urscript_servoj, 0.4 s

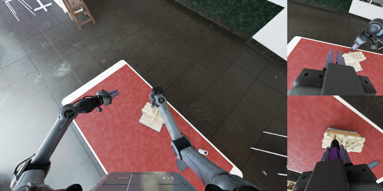R joints 12 -5 -19 77 8 -90 19, 484 -94 302, 0 1 -100, -13 -99 -1, 31. L joints -4 45 -9 118 -43 -16 46, 481 190 504, 60 -60 -53, -71 -71 0, 13. Torso joints 778. Base. Head 0 69. Camera 216 0 1125, 36 0 -93, 0 -100 0
servoj([0.2136, -0.0834, -0.3337, 1.3523, 0.1403, -1.5777, 0.3325]) # right
rq_move(170) # right
servoj([-0.0767, 0.7838, -0.1595, 2.0636, -0.7504, -0.2871, 0.8082]) # left
rq_move(219) # left
set_torso([0.778])
set_base([0.000, 0.000, 0.0000])
set_head([-0.0011, 1.1997])

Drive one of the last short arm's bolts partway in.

servoj([0.2157, -0.0841, -0.3334, 1.3425, 0.1403, -1.5832, 0.3328]) # right
rq_move(197) # right
servoj([-0.0786, 0.7844, -0.1588, 2.0650, -0.7502, -0.2872, 0.8088]) # left
set_base([0.000, 0.000, -0.0003])
set_head([0.0008, 1.1994])
